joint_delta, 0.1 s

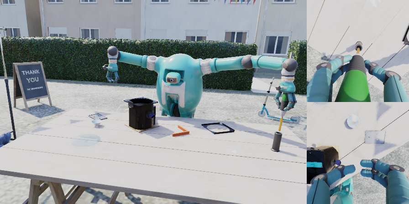R joints 68 90 -47 107 101 -98 144, 398 -389 300, 1 -1 -100, -31 -95 0, 10, tips 0 -14 129, 12 13 131, -12 13 131. L joints 82 91 -90 35 111 -87 9, 368 746 268, 1 4 -100, -67 -74 -4, 26, tips 0 21 144, 12 -21 146, -12 -22 146. Torso joints 488. Base. Camera 1729 554 587, -88 -40 -26, -42 91 3

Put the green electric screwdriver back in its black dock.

R499500500500500500500501t500500501i500500500m500500500 L480500504510509516504485t500481492i500514495m500517494 B500500500
